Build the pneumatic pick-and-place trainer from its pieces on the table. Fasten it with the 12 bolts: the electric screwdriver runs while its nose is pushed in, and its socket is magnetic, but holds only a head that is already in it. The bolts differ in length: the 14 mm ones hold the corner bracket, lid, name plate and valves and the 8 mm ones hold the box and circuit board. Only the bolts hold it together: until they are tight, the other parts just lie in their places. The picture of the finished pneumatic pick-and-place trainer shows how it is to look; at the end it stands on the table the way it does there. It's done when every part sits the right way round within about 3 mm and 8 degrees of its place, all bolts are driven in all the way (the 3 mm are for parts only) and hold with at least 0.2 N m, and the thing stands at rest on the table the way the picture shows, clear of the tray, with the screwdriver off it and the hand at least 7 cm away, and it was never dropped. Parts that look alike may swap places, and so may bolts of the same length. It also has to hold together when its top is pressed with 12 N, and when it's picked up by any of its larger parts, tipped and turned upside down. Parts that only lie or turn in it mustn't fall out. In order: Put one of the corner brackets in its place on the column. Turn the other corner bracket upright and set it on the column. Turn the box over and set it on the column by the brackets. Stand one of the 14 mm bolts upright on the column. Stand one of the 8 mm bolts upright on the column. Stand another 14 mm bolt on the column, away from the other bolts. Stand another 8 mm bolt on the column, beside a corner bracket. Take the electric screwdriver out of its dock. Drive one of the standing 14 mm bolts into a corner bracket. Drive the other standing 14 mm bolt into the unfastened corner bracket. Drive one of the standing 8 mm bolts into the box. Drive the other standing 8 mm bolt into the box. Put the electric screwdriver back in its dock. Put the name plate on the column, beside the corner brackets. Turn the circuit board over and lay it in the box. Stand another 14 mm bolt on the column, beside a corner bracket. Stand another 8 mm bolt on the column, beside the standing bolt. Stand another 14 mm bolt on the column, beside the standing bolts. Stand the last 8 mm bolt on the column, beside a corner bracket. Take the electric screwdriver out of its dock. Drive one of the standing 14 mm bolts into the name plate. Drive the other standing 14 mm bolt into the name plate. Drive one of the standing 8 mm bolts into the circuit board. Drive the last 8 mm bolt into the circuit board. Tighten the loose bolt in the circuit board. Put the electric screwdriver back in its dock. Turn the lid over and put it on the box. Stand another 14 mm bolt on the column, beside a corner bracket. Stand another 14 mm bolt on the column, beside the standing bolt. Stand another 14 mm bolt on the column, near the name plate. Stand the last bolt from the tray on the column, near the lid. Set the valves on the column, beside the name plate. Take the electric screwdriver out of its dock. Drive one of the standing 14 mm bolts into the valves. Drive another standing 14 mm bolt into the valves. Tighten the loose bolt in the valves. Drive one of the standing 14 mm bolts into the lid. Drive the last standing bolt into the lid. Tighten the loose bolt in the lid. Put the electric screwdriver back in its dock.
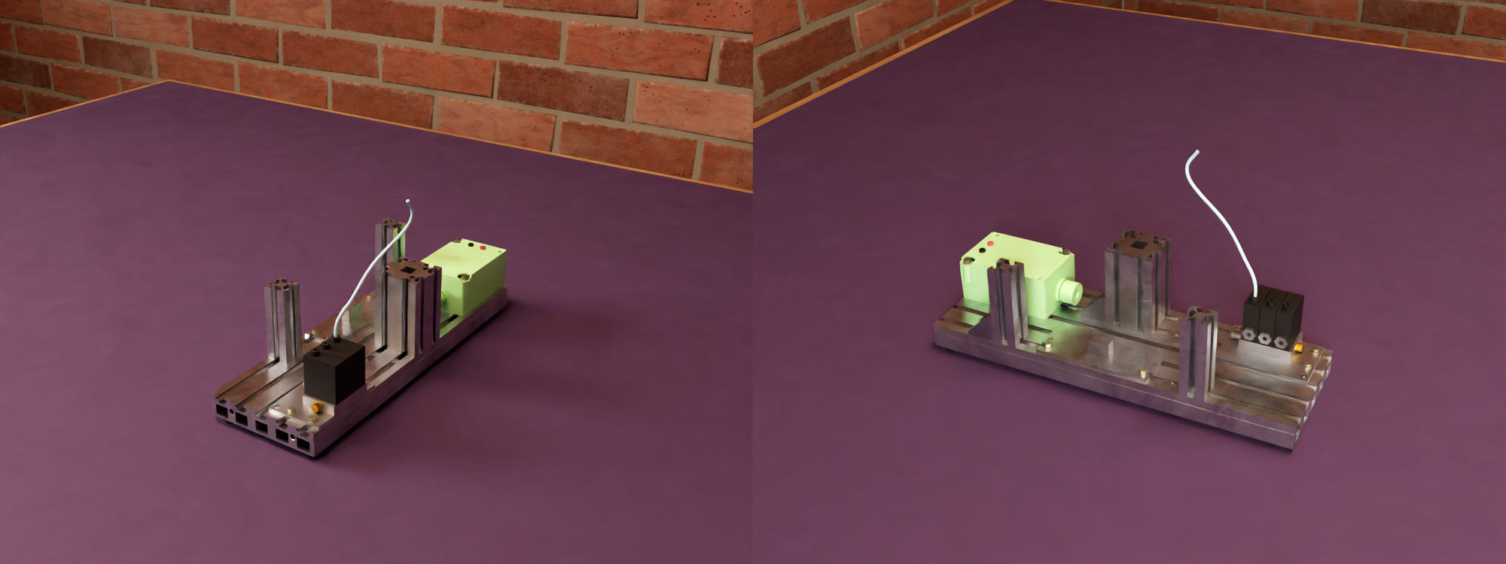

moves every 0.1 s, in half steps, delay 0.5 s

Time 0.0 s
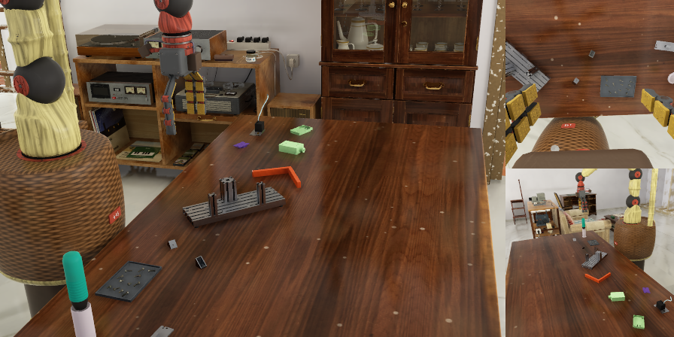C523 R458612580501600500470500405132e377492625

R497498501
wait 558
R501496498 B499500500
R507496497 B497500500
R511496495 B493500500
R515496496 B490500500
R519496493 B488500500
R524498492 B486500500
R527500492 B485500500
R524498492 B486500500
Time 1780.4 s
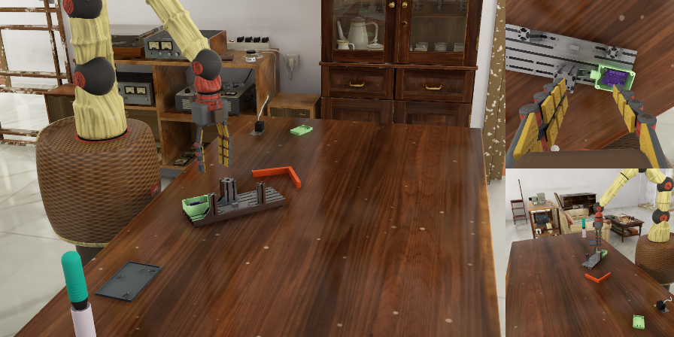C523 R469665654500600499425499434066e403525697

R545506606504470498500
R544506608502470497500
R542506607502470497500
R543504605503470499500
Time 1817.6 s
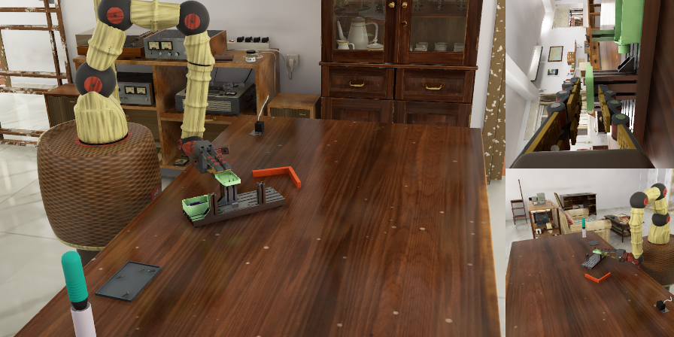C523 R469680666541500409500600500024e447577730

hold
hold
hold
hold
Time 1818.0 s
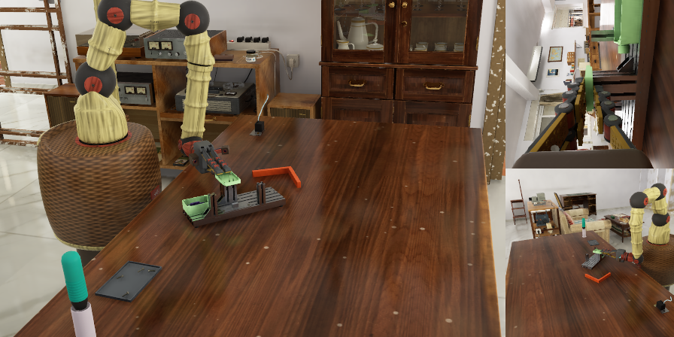C523 R469680666541500409500600500010e447578730

hold
hold
hold
hold
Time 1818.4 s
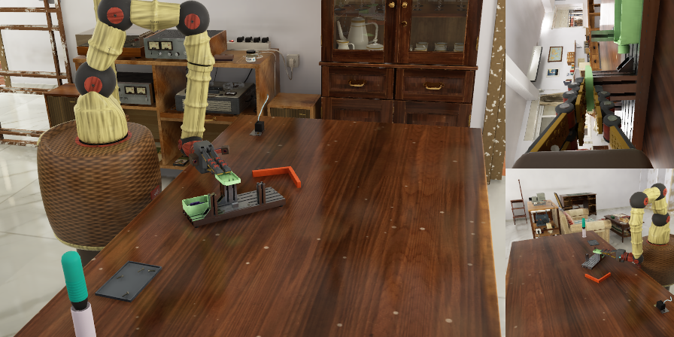C523 R469680666541500409500600500010e447578730

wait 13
R498492499
R498472499
R499454497503500495500
R498456499514500471500
R497470498523500448500
R497482501529500435500
R500484500530500433500
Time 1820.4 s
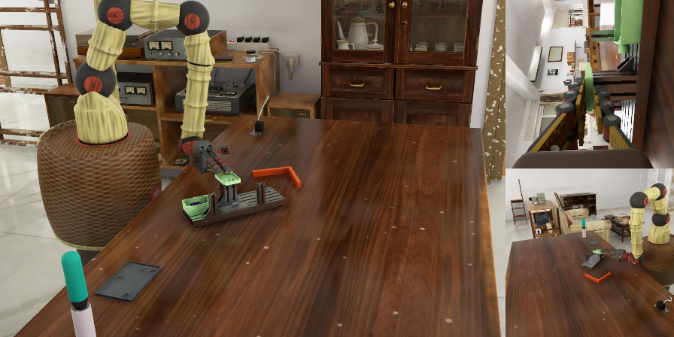C523 R469678666541500409500600500009e447576730

R500484500530500433500
R498484499531500434500
R498484499532500433500
R497482501532500433500
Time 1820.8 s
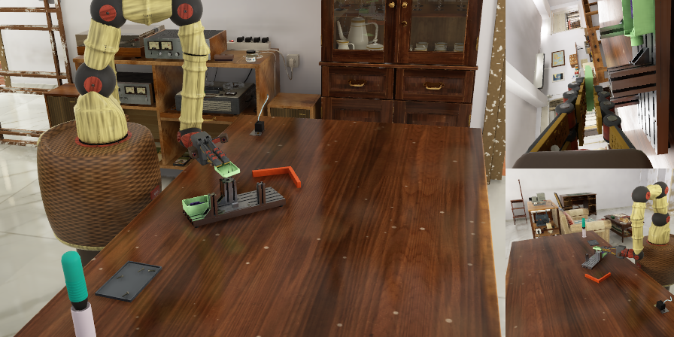C523 R468672666541500409530594514009e441569729

R498482499531500432500
R498482499530500433500
R499484497530500433500
R498484499532498433500e466492494
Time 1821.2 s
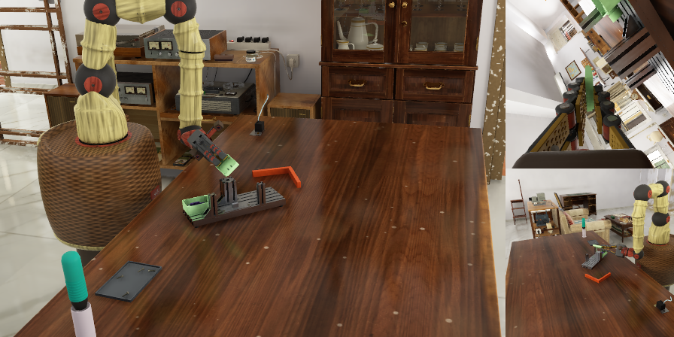C523 R468670666542501409569565532009e436566729

R497492498532498433500
R494498498532500433500
R497502501530500433500
R497510501531500434500
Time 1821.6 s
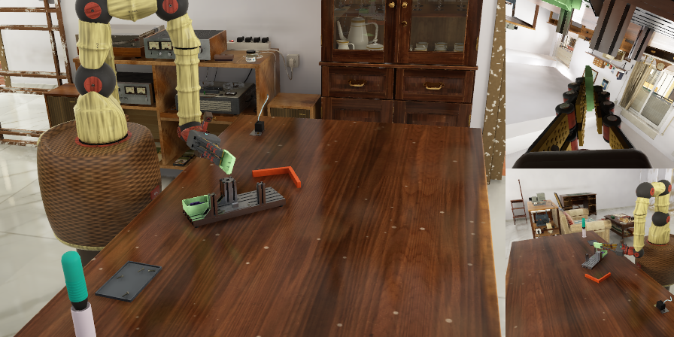C523 R468668666542500409589517541009e430564728

R497512501532500433500
R496512499532500433500e496514499
R496510499532500433500e504514501
R497510501531500434500e515512503
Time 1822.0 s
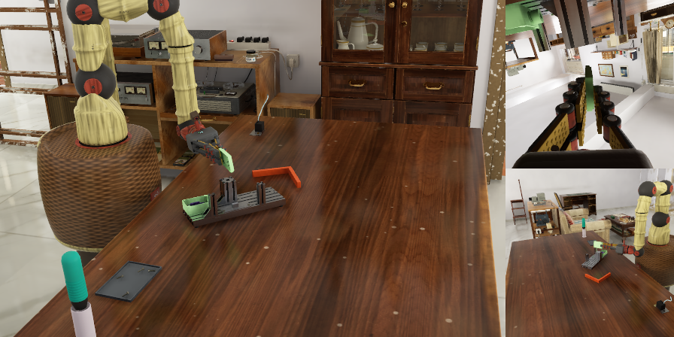C523 R468668666543501410587471541009e425565727

R498510499531500434500e513512502
R498512499531500434500
R497516501530500436500e515518503
R496518502526498443500
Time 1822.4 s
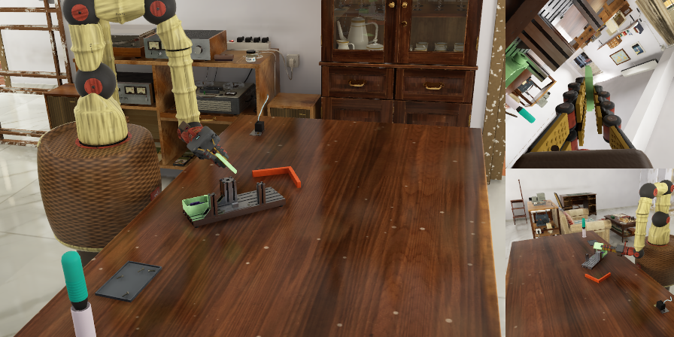C523 R468671666543500410562427529009e423568727

R499530502516498465500
R500536500e528536504
R498522499
R498506499
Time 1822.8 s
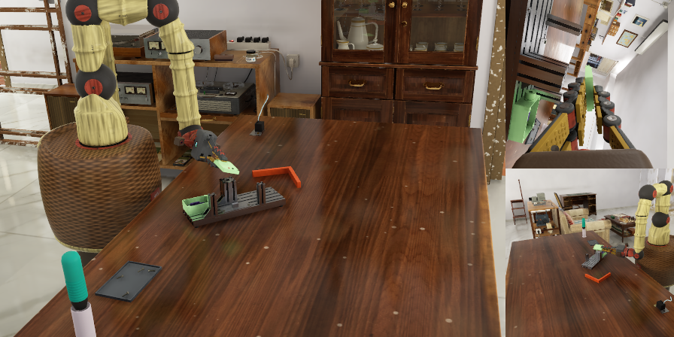C523 R469674667542500409521403510009e425570728

hold
hold
hold
hold
